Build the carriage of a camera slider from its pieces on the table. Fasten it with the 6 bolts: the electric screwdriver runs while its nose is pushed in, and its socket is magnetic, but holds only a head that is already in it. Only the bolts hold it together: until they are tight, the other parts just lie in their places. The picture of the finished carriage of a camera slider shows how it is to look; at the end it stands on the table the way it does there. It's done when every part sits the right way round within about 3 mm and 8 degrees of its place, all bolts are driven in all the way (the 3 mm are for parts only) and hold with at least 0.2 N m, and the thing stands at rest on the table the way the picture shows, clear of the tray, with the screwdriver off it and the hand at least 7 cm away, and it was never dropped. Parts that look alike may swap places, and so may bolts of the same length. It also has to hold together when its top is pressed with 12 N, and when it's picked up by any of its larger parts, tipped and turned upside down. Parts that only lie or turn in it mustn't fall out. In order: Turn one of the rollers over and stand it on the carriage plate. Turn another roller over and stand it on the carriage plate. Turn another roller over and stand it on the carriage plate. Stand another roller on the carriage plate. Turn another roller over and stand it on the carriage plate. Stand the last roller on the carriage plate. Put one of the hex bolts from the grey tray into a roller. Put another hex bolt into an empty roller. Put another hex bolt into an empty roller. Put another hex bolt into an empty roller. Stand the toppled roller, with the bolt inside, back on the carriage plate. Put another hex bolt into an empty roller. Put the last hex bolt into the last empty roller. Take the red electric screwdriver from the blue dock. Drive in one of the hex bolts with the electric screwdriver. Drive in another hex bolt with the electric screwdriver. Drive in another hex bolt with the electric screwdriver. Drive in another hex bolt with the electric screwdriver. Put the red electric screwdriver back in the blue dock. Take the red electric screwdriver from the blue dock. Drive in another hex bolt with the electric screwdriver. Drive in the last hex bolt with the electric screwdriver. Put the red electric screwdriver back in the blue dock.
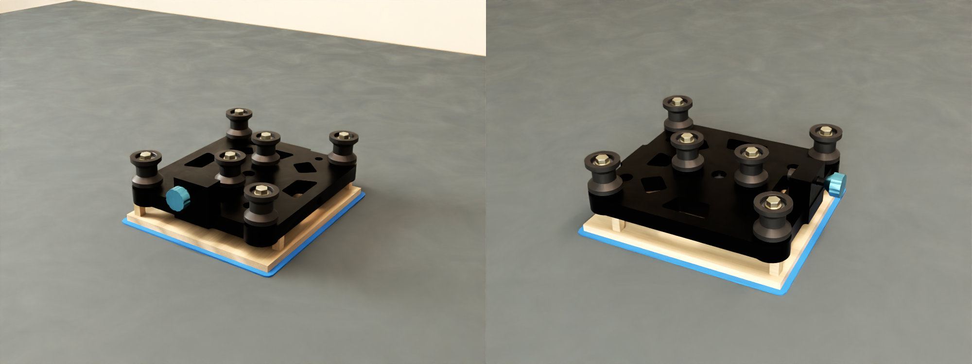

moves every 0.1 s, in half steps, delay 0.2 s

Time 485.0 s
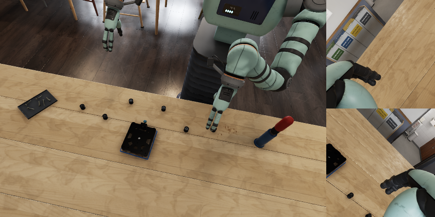C557 R465619403500600500466500406080t513490603i518589604m503589605e491521471 L554627328499600501533499594081t513510603i518411604m503411605e620625369

R503496501 L503496501
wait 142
B500499500
B501493500
B503482500
B505470500
B507459500
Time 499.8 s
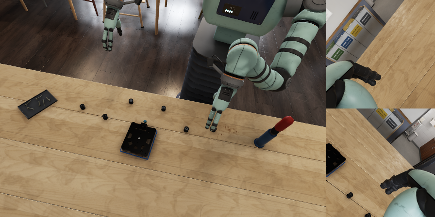C557 R464618404500600500466500406080t513490603i518589604m503589605e490521471 L553627328499600501533499594081t513510603i518411604m503411605e619625369

B508449500
B509442500
B510439501
B510439501
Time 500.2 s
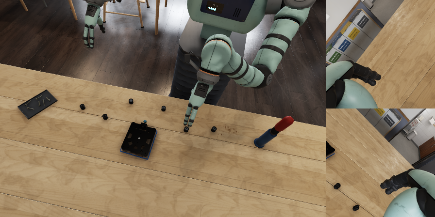C557 R443619407500600500466500406080t513490603i518589604m503589605e473521474 L532627332499600501533499594081t513510603i518411604m503411605e602624372

L507498501 B510440500
B509445500
B508453500
B506463500
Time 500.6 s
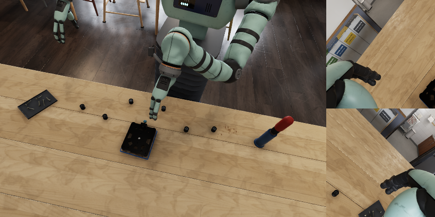C557 R419619411500600500466500406080t513490603i518589604m503589605e446521479 L509627336499600501533499594081t513510603i518411604m503411605e576625377

B504475500
B502488500
hold
hold
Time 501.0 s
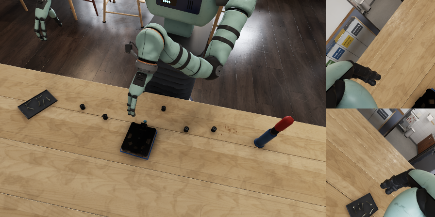C557 R402619414501600500466500406080t513490603i518589604m503589605e430520481 L491627339500600501533499594081t513510603i518411604m503411605e560625379

hold
hold
hold
R497500503
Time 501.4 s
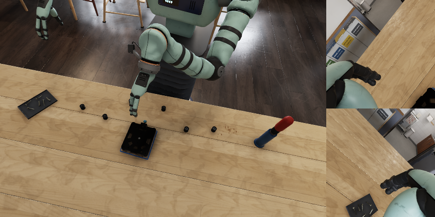C557 R404618414500600500466500406080t513490603i518589604m503589605e429521481 L493627339499600501533499594081t513510603i518411604m503411605e559625380

hold
hold
hold
hold
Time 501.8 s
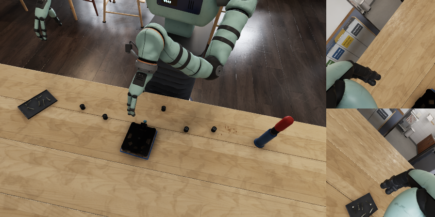C557 R402619414500600500466500406080t513490603i518589604m503589605e429521482 L491627339499600501533499594081t513510603i518411604m503411605e558625380

hold
R501504502 L501502502e506498489
R501516502e498518494 L501516502e517502473
R503530501e499532494 L503532501e522512465
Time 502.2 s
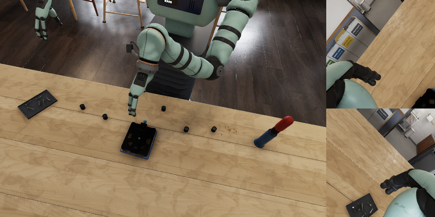C557 R403619414500600500466500406080t513490603i518589604m503589605e429521482 L492627339499600501533499594081t513510603i518411604m503411605e558625380

R504540498e501544493 L504544498e519524459
R504550498502500499500e501554493 L504552498e517534458
R502556499e504560494 L502556499503500501500e509550461
R501560502e507568497 L503560501e496570471
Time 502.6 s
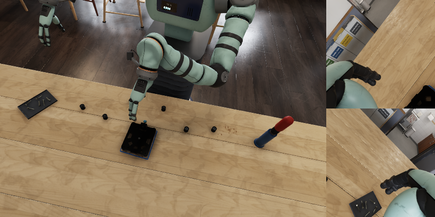C557 R403628414500600500466501406080t513490603i518589604m503589605e428527481 L492636339499600501533499594081t513510603i518411604m503411605e563628373

R500568500e509572490 L502558504e489584474
R500574496504500498500e512576477 L502554504e484588472
R501572493507500497500e514574472 L503546501e481584465
R499560494508500499500e520564476 L504536500e490562450
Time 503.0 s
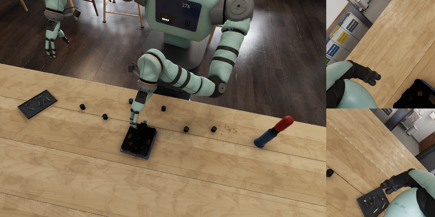C557 R402643413501600501466502406080t513490603i518589604m503589605e425540479 L492650339499600502533498594081t513510603i518411604m503411605e565640370

R500540496e524550485 L504520500e494542446
R504518498e524532494 L503504503498500501500e491526458
R503502501 L503494503
L502492504
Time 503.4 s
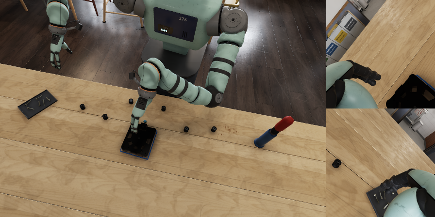C557 R402655412502600506466506406080t513490603i518589604m503589605e424551473 L492657338499600502533498594081t513510603i518411604m503411605e564650365

hold
hold
hold
hold
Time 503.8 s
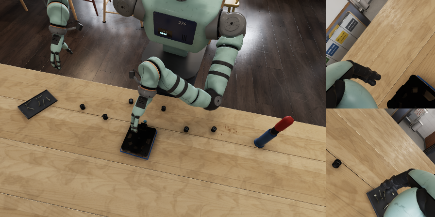C557 R402655412502600506466506406080t513490603i518589604m503589605e426552474 L492656339499600501533499594081t513510603i518411604m503411605e563651363

hold
hold
hold
hold
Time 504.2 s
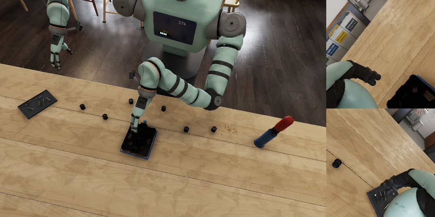C557 R402655412502600506466506406080t513490603i518589604m503589605e426552473 L492657339499600502533499594081t513510603i518411604m503411605e563651363

hold
hold
hold
hold
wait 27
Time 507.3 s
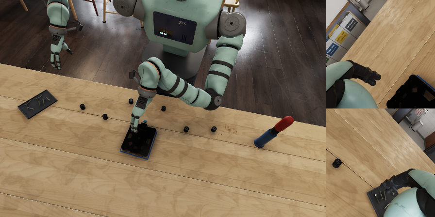C557 R402655412502600506466506406080t513490603i518589604m503589605e426552473 L492657339499600502533499594081t513510603i518411604m503411605e563652363

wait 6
R502496499
R502492488494500501500
R497486467485500504500
R492478445475500508500e468530518
R486468428470500511500e455546526
R484462418466502512500e445560528
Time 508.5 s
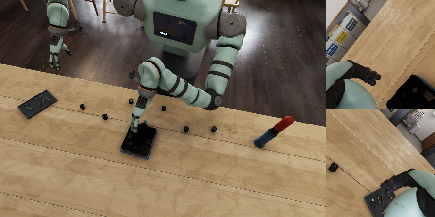C557 R401654408501600500466501406080t513490603i518589604m503589605e424554474 L492657339499600502533499594081t513510603i518411604m503411605e563652363

R485460415469506513500e438576522
R489466418478508514500e434592513
R498478429489506511500e434604502
R512492441504498505500
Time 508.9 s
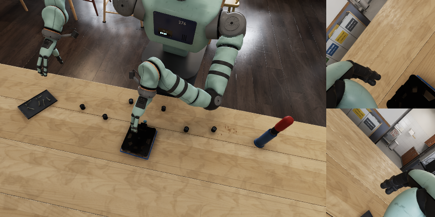C557 R398648392494598481465480408080t513490603i518589604m503590605e414565480 L492657339499600502533499594081t513510603i518411604m503411605e563651363

R532502452517488499500
R552510465524476496500e455612465
R566512476525462493500e469596457
R571510483525454492500e479584455 Le500498500
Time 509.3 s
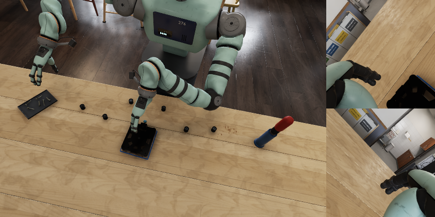C557 R398645377488597479466476409080t513490603i518589604m503590605e401588477 L492657339499600502533499594081t513510603i518411604m503411605e563652363

R566508491520456491500e486574458
R553506497515462494500
R533498497507474497500e497534477
R516494502501488497500
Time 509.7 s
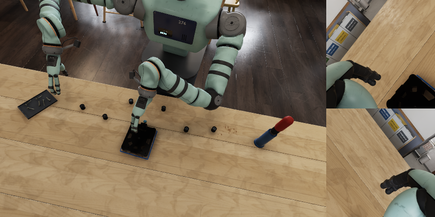C557 R414649372498600497496497400080t513490603i518589604m503590605e396606469 L492657339499600502533499594081t513510603i518411604m503411605e563652363

hold
R502498504500500500500
hold
R502498499
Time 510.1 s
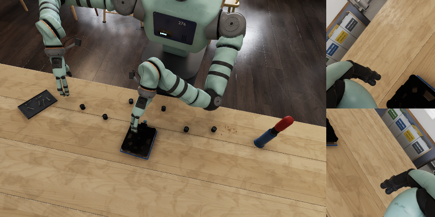C557 R418649372501600500509500400080t513490603i518589604m503590605e396609467 L492657339499600502533499594081t513510603i518411604m503411605e563652363

hold
hold
hold
hold
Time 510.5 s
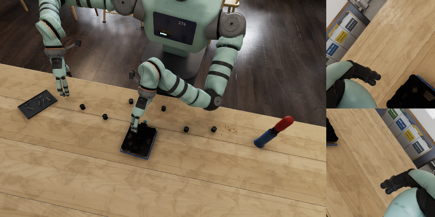C557 R418649372500600500509500400080t513490603i518589604m503590605e396609466 L492657339499600502533499594081t513510603i518411604m503411605e563652363

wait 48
Rm500498500
Ri498500500m500483498
Ri496500500m500460486
Ri496500500m501453466
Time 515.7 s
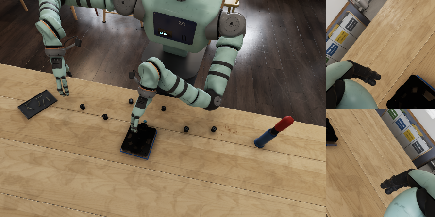C557 R418649372500600500509500400080t513490603i518589604m503589605e396609466 L492657339499600502533499594081t513510603i518411604m503411605e563652363

Ri497500500m502468462
Rm501487473
hold
Rm500499496
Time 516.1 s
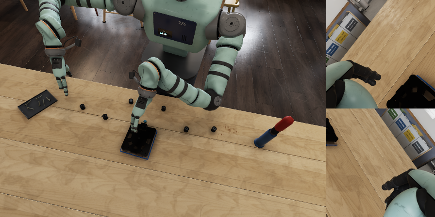C557 R418649372500600500509500400063t513490603i514589604m504543582e396609466 L492657339499600502533499594081t513510603i518411604m503411605e563652363

hold
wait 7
R503498501
R501504502
R499516503500498500500t500504501i500496501
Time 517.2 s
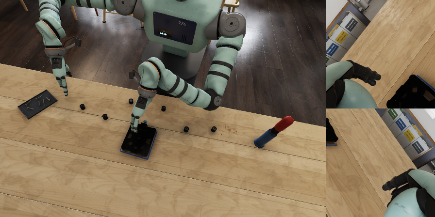C557 R418649372500600500509500400060t513489603i513589604m505536563e396609466 L492657339499600502533499594081t513510603i518411604m503411605e563652363

R499534503500496500500t500510501i500491501
R495552504500494500500t500512501i500487501
R493570503500492500500t500513500i500487500
R493576503501492502500t500511500i500487500
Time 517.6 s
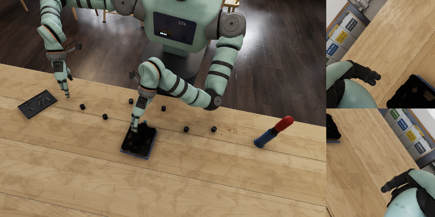C557 R418655372501600500511500401050t513496605i513582605m505536563e396612467 L492657339499600502533499594081t513510603i518411604m503411605e563652363

R494568502501494502500t500512500i500488500
R497550503500494500500t500504500i500496500
R499530503t501516498i501486498m500500498
R501514502t502529493i503472492m501500497
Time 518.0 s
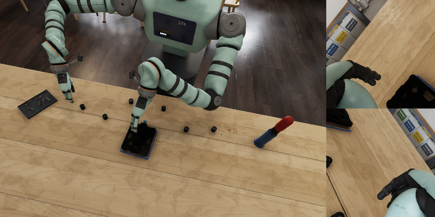C557 R416671372501600501516501401027t513511605i513566605m505536563e396621467 L492657339499600502533499594081t513510603i518411604m503411605e563652363

Rt504541483i505462482
Rt499492501i498510502m500500502
hold
hold
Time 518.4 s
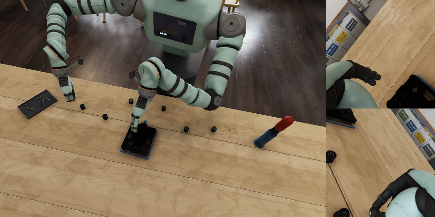C557 R415675373501600501517501402000t514535600i516542599m506536560e397624467 L492657339499600502533499594081t513510603i518411604m503411605e563652363

hold
Rt500497501
hold
hold
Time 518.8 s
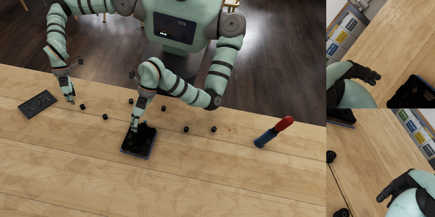C557 R415675372501600501517501402020t513516604i512562605m505536563e397624467 L492657339499600502533499594081t513510603i518411604m503411605e563652363

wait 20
R503500501
R505506502
R510518504
R516530506
R518540506e508538499
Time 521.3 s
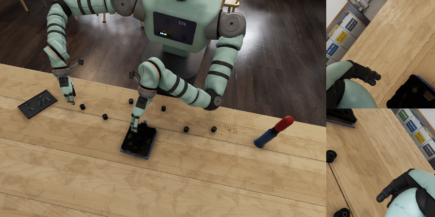C557 R416676372501600501517501402020t513516605i512562605m505536563e397624467 L492657339499600502533499594081t513510603i518411604m503411605e563652363

R516544506
R511542506
R508536503499500503500
R505528502
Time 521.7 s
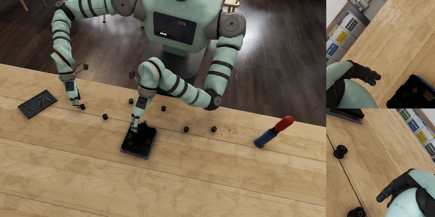C557 R418684373501600501517501402020t513516605i512562605m505536563e398631468 L492657339499600502533499594081t513510603i518411604m503411605e563652363

R505522502
R503512501500500500500
R501504502
R503500501
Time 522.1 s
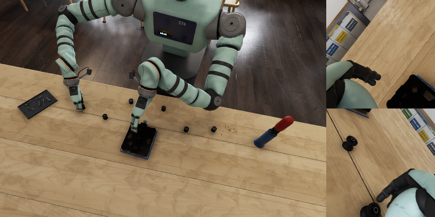C557 R419691374500600501517501402020t513516605i512562605m505536563e400636468 L492657339499600502533499594081t513510603i518411604m503411605e563652363

R503498501
hold
Rt500504500i500499500
Rt500506500i500496500
Rt500506500
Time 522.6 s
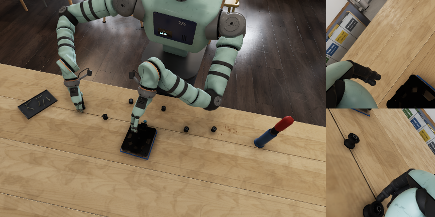C557 R419693374500600501517501402020t513516605i512562605m505536563e400637468 L492657339499600502533499594081t513510603i518411604m503411605e563652363

Rt500505500i500496500
Rt500505500i500496500
Rt500504500i500496500
Rt500504500i500496500
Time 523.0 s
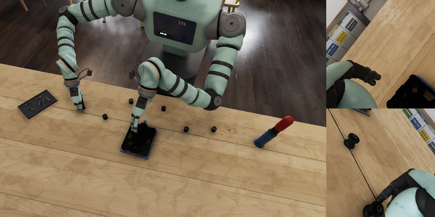C557 R419693374500600501517501402012t513523605i513558605m505536563e400636468 L492657339499600502533499594081t513510603i518411604m503411605e563652363

Rt500505500i500496500
Rt500505500i501496500
Rt500501500i500499500
Rt500504498i501495498m500500499
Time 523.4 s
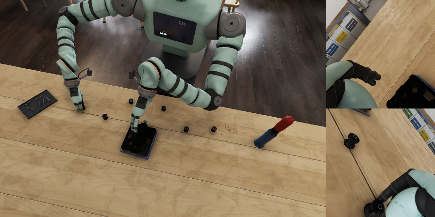C557 R419693374500600501517501402005t513527605i513554605m505536563e400636468 L492657339499600502533499594081t513510603i518411604m503411605e563652363

Rt501508497i501492497m500500497
hold
Rm500500497
Rm500500497
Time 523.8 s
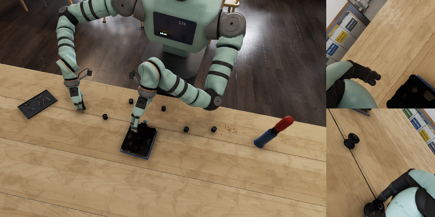C557 R419693374500600501517501402004t513528604i513553605m505536561e400636468 L492657339499600502533499594081t513510603i518411604m503411605e563652363

hold
Rm500500497
hold
Rm500500497
hold
Rm500501498
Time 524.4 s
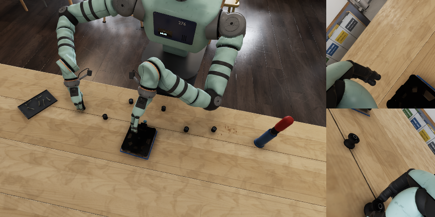C557 R419693374500600501517501402004t513528604i513553605m505536556e400636468 L492657339499600502533499594081t513510603i518411604m503411605e563652363

hold
Rm500501499 Li499500500m500504500
Li498500500m500524497
Li496500500m501545480
Li496500500m501544466
Lm501526463
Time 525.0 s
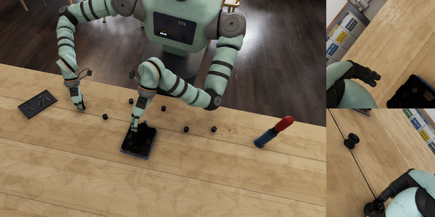C557 R419693374500600501517501402004t513528604i513553605m505538553e400636468 L492657339499600502533499594081t513510603i517411604m503414605e563652363

Lm500509480
Lm501502493
Lm500501496
hold
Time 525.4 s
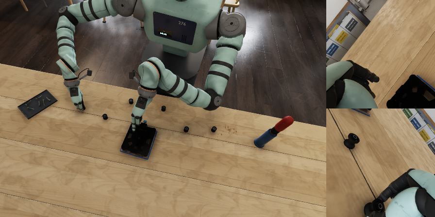C557 R419693374500600501517501402004t513528604i513553605m505538553e400636468 L492657339499600502533499594061t513510603i513412604m505462569e563652363

Lm500500497
hold
hold
hold
hold
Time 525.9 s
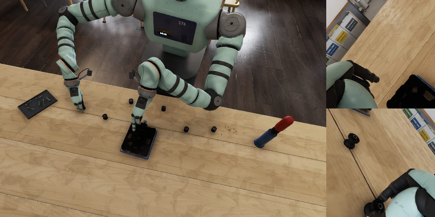C557 R419693374500600501517501402004t513528604i513553605m505538553e400636468 L492657339499600502533499594060t513511603i513412604m505463562e563652363

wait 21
R503494501
R503492501 L505496502501500502500
R503484501 L506496499506500504500t500495501i500505501
R506474498499500498500 L508494499513500510500t500490501i500511501
R513466495499502492500 L510492498517500514500t500488501i500512500
R524460490497506484500 L512492497521498519500t500487500i500508499
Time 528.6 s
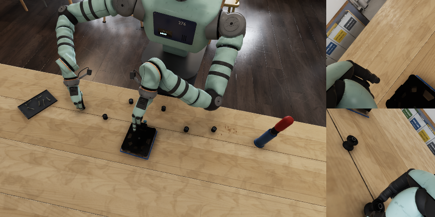C557 R420691374500600501517501402004t513528604i513553605m505538553e400636468 L492657339497600505533496594055t513508604i513416606m505463562e564652363

R532460484495508478500 L513492495525496522500t500488500i500508499
R540462481493508473500 L515492494527496523500t500488500i500511500
R545466479492508466500 L513492495527496523500t500496500i500505500
R549468477491508465500 L513492494526494521500t501484498i501516498m500500498
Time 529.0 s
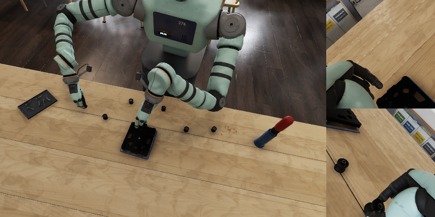C557 R424684371511599499514497401004t513528604i513553605m505538553e399634467 L494656338484597519533487594036t513494605i513428605m505463562e568654363

R549468477490506467500 L514492496527492521500t502470492i503529491m500500497
R549468477488506468500 L514492496527492523500t504459483i505538482
R549470477488506466500 L514492496527492523500t499509502i499489503m500500502
R549472477486504467500e519544490 L512492497527490521500m500500502
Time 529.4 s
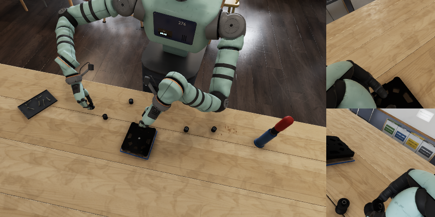C557 R436677365538592490505487401004t513528604i513553605m505538553e400637465 L496654337465585539532471590000t514468601i515455600m505463560e572656364

R549472477486504467500 L512494497528488519500m500500502
R551472476487504469500 L514494496528488519500
R551472476487502469500 L514494498526486521500e506520519
R551472478485502470500 L514494498526486521500
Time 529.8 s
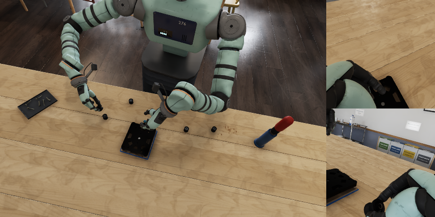C557 R447671359559579480497477403004t513528604i513553605m505538553e403645463 L498653337449569552530458585019t513482605i513438606m505464562e575659366

R551472478483502470500 L513494499526484519500
R551472476483500470500 L513494499525484518500
R549472477483500470500 L512494497525484518500
R551470476483500470500 L512496497525482518500
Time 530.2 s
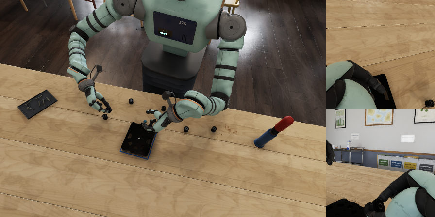C557 R458665353574560471490468406004t513528604i513553605m505538553e409654459 L500652336434549557528446579021t513484605i513437606m505464562e577663370

R551470476481498471500 L513494499525480518500
R551470476480496474500 L511494500527480517500e501522522
R551472478480496474500 L511494500526480515500
R551472476481496476500i501493499 L511492500523480514500
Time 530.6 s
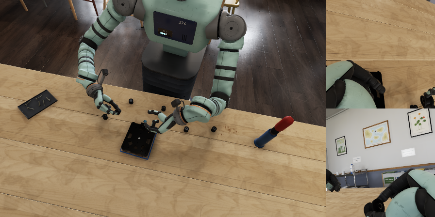C557 R468659348585541466484460410004t513529604i513553605m505538553e418665454 L501651336422531555526436572021t513484605i513437606m505464562e580667374

R551470476481496476500 L512494502523478514500
R553472477481496476500 L512494502523478514500
R548474480482496477500i501493498 L510494502520480511500e495516524
R540478483484494483500 L509494501517482508500
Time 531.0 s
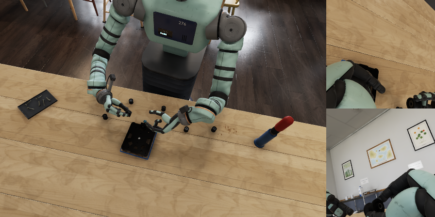C557 R479653342592519465478451416004t513529604i513553605m505538553e434675447 L503650335412512546522425563021t513484605i513437606m505464562e581672379

R529482486488496488500 L505494502514486507500e512504508
R517488493492498492500 L503496503509492505500e521500498
R508492499
hold
